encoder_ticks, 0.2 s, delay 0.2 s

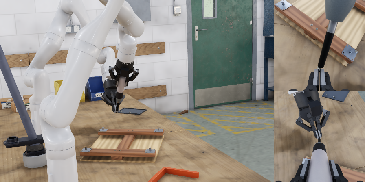R joints 12 31 -40 93 -9 37 34, 411 131 264, 0 58 -82, 95 -25 -18, 32. L joints -33 37 -17 116 -35 49 125, 411 268 110, -5 -64 -77, -98 -12 16, 2. Camera -75 -1509 584, 31 93 -21, 94 -33 -5
2187,2396,1587,3109,1951,2471,2431,32,1677,2474,1849,3373,1652,2610,3473,2

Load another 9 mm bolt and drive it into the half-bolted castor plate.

2188,2392,1594,3112,1935,2468,2403,0,1661,2468,1834,3388,1646,2596,3510,0
